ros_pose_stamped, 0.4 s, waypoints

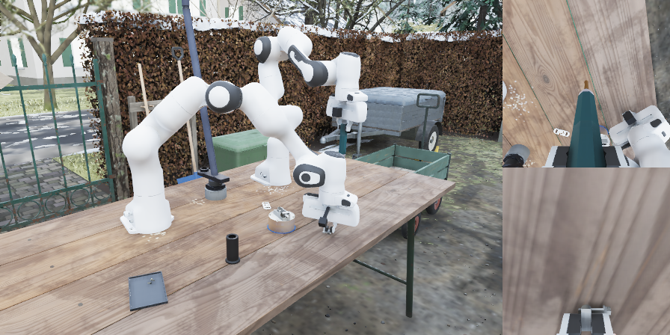R 575 68 782, 0 0 -100, -94 -33 0, 8. L 461 305 1108, 0 -1 -100, 95 -31 0, 28. Camera 1232 -954 1387, -69 66 -30, 69 72 0
right_pose: {position: {x: 0.5750, y: 0.0685, z: 0.7823}, orientation: {x: -0.815, y: 0.580, z: 0.003, w: 0.001}}
right_gripper: {position: 0.0081}
left_pose: {position: {x: 0.4608, y: 0.3046, z: 1.1075}, orientation: {x: 0.808, y: 0.589, z: -0.003, w: 0.004}}
left_gripper: {position: 0.0279}

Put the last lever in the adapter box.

right_pose: {position: {x: 0.5749, y: 0.0683, z: 0.7852}, orientation: {x: -0.815, y: 0.580, z: 0.003, w: 0.000}}
right_gripper: {position: 0.0003}
left_pose: {position: {x: 0.4607, y: 0.3047, z: 1.1085}, orientation: {x: 0.808, y: 0.589, z: -0.003, w: 0.004}}
left_gripper: {position: 0.0002}
